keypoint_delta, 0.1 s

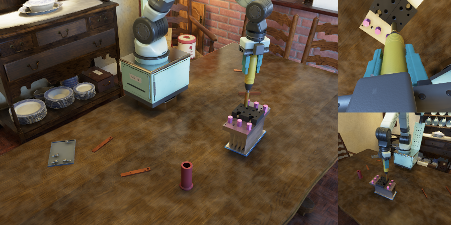R 303 564 1148, 0 100 0, -97 0 -24, 36. Camera 877, 0 55 84, 100 0 0

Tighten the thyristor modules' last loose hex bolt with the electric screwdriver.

R500502500465499492535499509
